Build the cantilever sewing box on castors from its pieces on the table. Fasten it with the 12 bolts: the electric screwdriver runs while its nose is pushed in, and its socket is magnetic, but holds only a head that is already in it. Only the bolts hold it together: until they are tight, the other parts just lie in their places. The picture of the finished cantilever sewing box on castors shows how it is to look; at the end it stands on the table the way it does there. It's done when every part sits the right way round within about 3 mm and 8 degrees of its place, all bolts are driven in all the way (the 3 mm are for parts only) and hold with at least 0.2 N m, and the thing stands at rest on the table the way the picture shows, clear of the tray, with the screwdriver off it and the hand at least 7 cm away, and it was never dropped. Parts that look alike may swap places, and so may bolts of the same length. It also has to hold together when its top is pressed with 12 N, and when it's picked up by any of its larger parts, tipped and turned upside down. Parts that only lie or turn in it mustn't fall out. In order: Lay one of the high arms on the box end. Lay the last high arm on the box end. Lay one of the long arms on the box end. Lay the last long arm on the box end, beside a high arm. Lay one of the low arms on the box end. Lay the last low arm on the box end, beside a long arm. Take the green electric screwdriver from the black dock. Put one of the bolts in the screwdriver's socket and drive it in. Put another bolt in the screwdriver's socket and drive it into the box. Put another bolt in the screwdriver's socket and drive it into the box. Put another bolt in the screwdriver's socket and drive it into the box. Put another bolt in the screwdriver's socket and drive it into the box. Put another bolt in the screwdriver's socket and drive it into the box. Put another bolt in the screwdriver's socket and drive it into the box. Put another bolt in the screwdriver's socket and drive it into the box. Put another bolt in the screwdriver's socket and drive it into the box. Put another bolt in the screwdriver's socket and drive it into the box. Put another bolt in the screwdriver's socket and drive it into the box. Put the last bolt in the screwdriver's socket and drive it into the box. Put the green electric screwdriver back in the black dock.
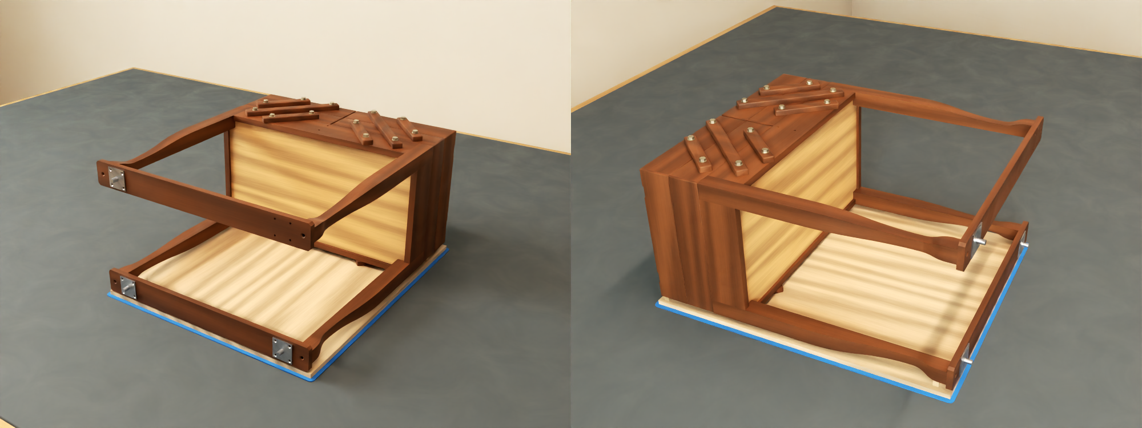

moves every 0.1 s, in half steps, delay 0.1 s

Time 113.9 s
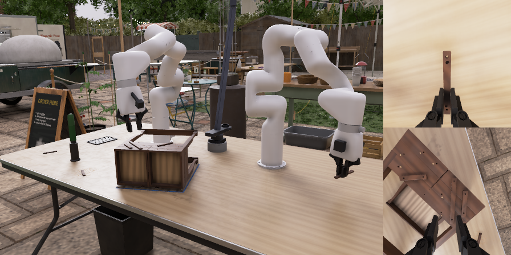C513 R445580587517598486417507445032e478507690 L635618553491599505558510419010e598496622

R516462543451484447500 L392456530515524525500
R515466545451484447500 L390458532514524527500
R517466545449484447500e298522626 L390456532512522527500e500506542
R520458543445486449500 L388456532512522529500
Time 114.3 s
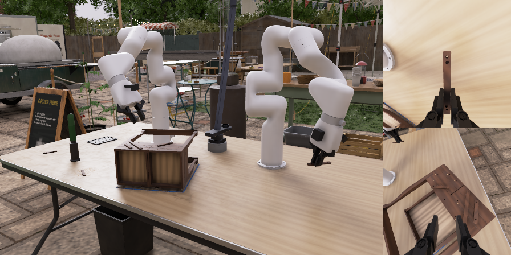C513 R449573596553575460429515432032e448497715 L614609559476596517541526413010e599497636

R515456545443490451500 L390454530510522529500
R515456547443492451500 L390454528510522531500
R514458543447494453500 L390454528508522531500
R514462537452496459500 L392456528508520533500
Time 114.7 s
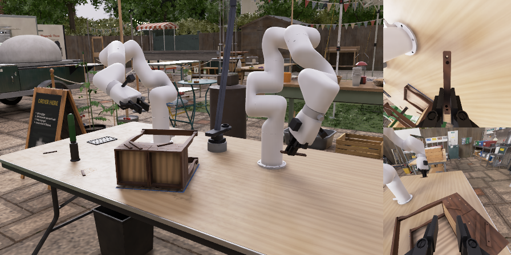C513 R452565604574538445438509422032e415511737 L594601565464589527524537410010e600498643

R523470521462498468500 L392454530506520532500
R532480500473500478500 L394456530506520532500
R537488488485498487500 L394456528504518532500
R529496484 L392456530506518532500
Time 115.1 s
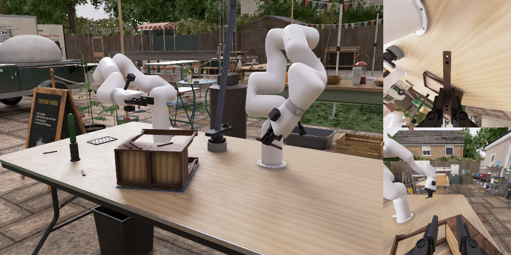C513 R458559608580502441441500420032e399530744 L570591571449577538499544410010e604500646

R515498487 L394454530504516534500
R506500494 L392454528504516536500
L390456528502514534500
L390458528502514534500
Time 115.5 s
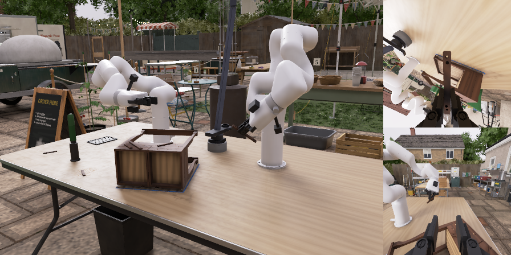C513 R461559606581500441441500419032e395533741 L548581577439563547478544413010e607500645

L392456530502512536500
R500500500 L392454530502512536500
L392454530500510536500
L392454530500508536500
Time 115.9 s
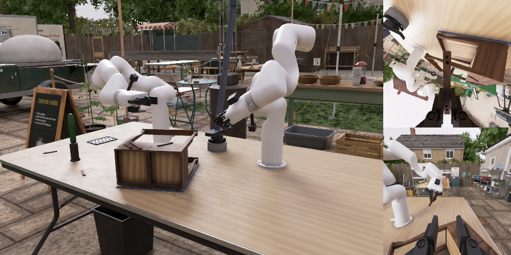C513 R461559606581500441441500419032e396533741 L526572583431548554460537416010e608499641

L394454528500508538500
L392454530498508538500
L396456528498504536500
L396456530498504536500
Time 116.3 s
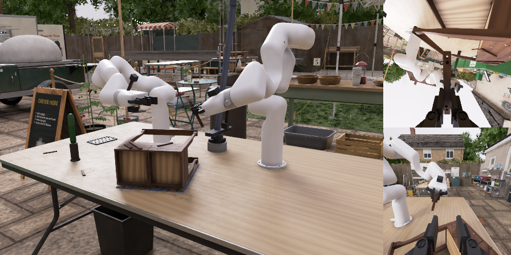C513 R461559606581500441441500419032e396533741 L505563590425530558447525419010e606498634

L394456530500504536500
L394454530500502538500
L398458528498500536500
L411464523498500532500
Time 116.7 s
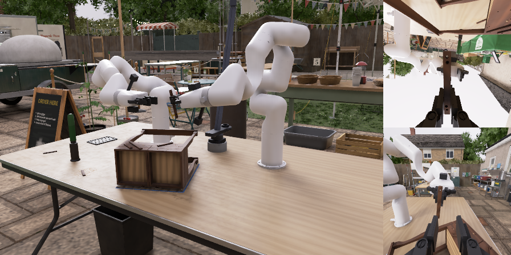C513 R461559606581500441441500419032e396533741 L484554596421511561440510421010e599496627

L431472516499500524500
L455482511499498516500
L476490505
hold
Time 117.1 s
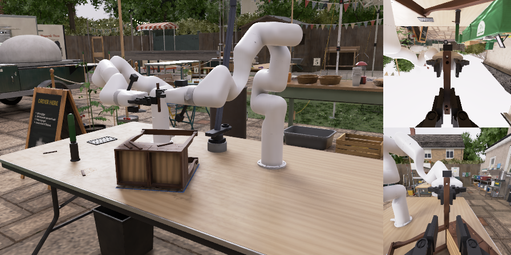C513 R461559606581500441441500419032e396533741 L471549599420500561439500420010e591496623

L496500500502500502500
L500500500
hold
hold
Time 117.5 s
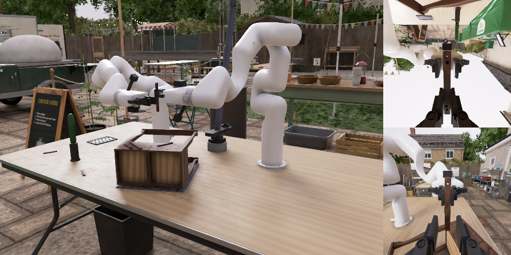C513 R461559606581500441441500419032e396533741 L471548599420499561439500420010e590496622

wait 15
R502500498500500500490
R506500494
R513500489
R515500487
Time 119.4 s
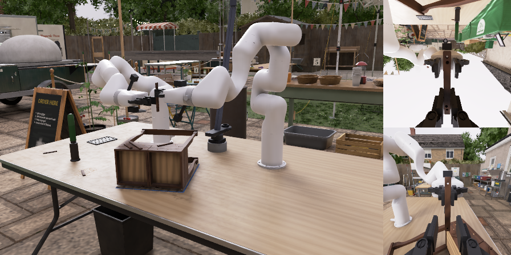C513 R462559606581500441441500419032e395533740 L471548599420499560440500420010e590496622

R517498487
R515498489
R511498491
hold
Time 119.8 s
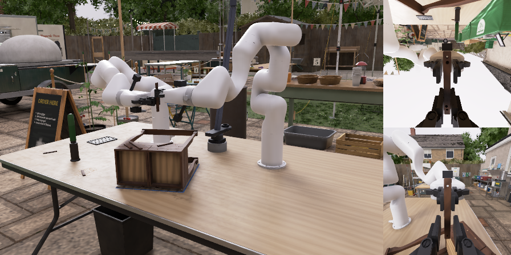C513 R465558603581500441441500419022e394534736 L471548599420499561439500420010e590496622

hold
R500500502500502500478
hold
R500500500500500500500
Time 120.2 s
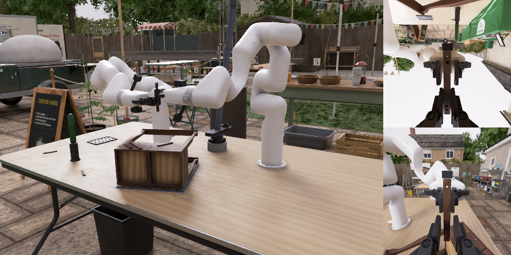C513 R466558602580500441441500420022e394534735 L471548599420499561439500420010e590496622

hold
hold
hold
hold
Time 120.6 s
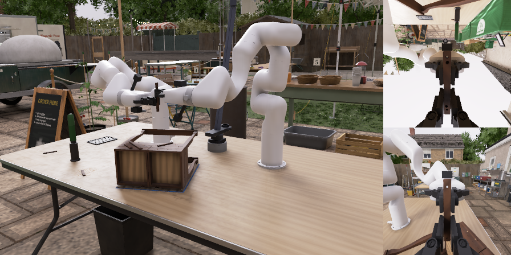C513 R466558602580500441441500420011e394534735 L471548599420499560440500420010e590496622

hold
hold
hold
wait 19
L500500500500500500515
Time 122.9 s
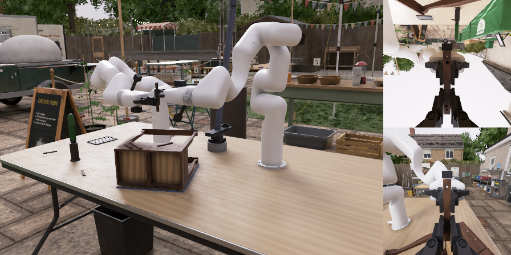C513 R466558602580500441441500420011e394534735 L471548599420499561439500420010e590496622

hold
hold
hold
hold
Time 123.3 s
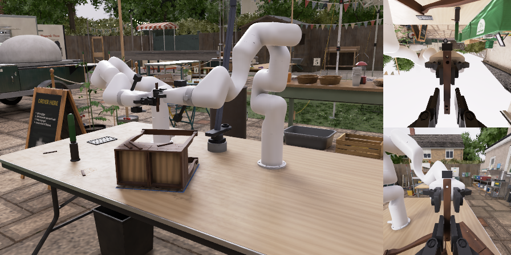C513 R466558602580500441441500420011e394534735 L471548599420499561439499420026e590496622

hold
L502500498
L511500491
R496500502 L527500480498500498500
R490500507 L548500465
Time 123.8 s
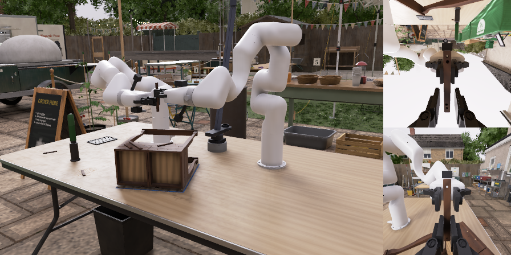C513 R466558602580500441441500420011e394534735 L472548598420499561439500420026e590496622

R485502511e513482519 L550500463496500498500
R489500509500500502500e533450512 L533502476
Re554422499
Re571410488 L500500500
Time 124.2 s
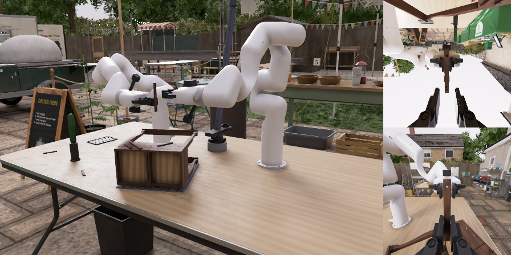C513 R463558604580500440440500420011e397529738 L480548592420501560440499420026e593496623

Re583410483
Re587418477
Re596426472
Re602434466 L500500500500500498506
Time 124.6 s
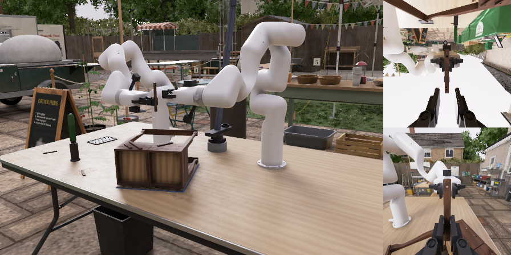C513 R463559604580501440440500420011e413511735 L480548592420501560440499420026e593496623

R496504498498500506500e578456472 L525502481494500492500
R492510496499500518500 L559506455487500481500
R497516486498498536500 L582514435476500469500
R508522472499494552500 L590524435467502454500
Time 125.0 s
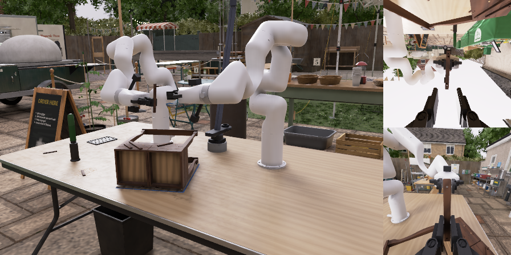C513 R462559604580505440440496420011e429502730 L485549588420508560440499420032e596496624

R516526459498488566500 L592528433459500446500
R519530453500486574500 L594528431457500441500
R519532451500482576500 L592528433457502441500
R519532449502476574500 L594526431455502441500
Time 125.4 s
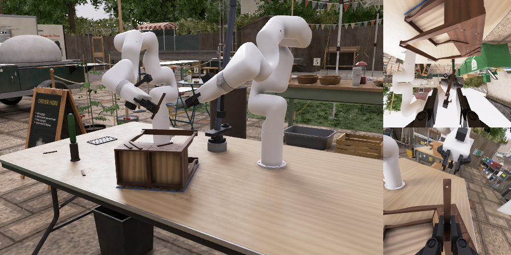C513 R465565595573544447457468415011e440498724 L506555573434555551439500420032e601496630

R517532451504470572500 L592526433455500441500
R519530451506466570500 L592524431457500439500
R519532451510464569500 L590522431457500441500
R517530453514460565500 L586520433459500444500
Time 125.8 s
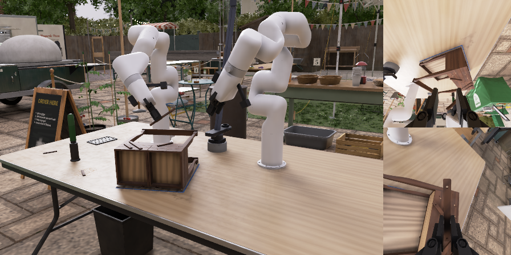C513 R469571584551578463498459409011e457497710 L525560559463589528440501420032e602497634

R517528453518458563500e600548408 L575516442465500450500
R517528451522454561500 L563516454471502456500
R519534457523456553500 L546512469478502469500
R512538463524462543500 L527506482485500481500
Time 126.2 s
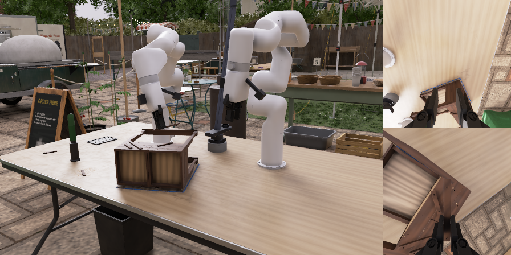C513 R473577574519597487541480411011e477506691 L540564548493600507440501420032e600497635

R510546475518472531500 L515502489491500489500
R509554484513482519500
R498546492504492508500 L502502500
R498534498e510512493
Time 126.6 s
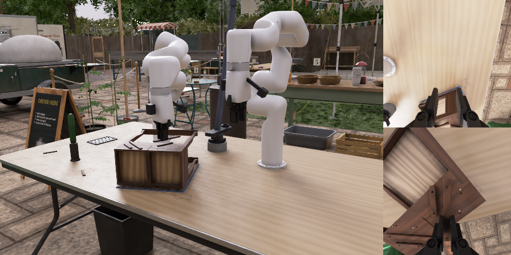C513 R474586570501600500558500418011e484518677 L542564546500600501440501420032e600497636

R500520500
hold
hold
hold
